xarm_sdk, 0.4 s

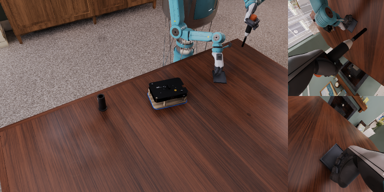R 498 -216 760, -4 3 -100, 78 -62 -5, 2, tips 18 35 106, 18 60 108, 6 43 74. L 569 -32 1061, 96 1 -27, 5 97 24, 0, tips 37 -65 101, 20 -34 73, 6 -34 72. Base. Camera 1125 -1255 1698, -56 41 -72, 59 81 0
right.set_servo_cartesian([497.7, -215.6, 760.2, -177.3, 0.0, 51.7])
right.set_gripper_position(14)
right.move_thumb(17.5, 35.0, 105.8)
right.move_index(18.1, 59.8, 108.0)
right.move_middle(6.5, 43.4, 73.8)
left.set_servo_cartesian([569.0, -31.7, 1060.5, 138.8, 68.9, 137.5])
left.set_gripper_position(0)
left.move_thumb(37.1, -65.4, 101.4)
left.move_index(19.6, -33.7, 73.3)
left.move_middle(5.9, -33.6, 72.3)
base.move(0.0, 0.0, 0.0)

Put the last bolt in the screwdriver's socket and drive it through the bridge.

right.set_servo_cartesian([497.0, -215.7, 759.2, -177.3, 0.0, 51.7])
right.set_gripper_position(0)
right.move_thumb(17.6, 37.7, 107.0)
right.move_index(19.1, 54.8, 108.0)
right.move_middle(6.4, 43.4, 73.9)
left.set_servo_cartesian([568.7, -31.9, 1061.2, 139.4, 68.6, 138.1])
left.move_thumb(34.3, -70.4, 98.6)
left.move_index(22.2, -46.0, 55.6)
left.move_middle(5.8, -42.6, 52.3)
base.move(0.0, -0.1, 0.0)
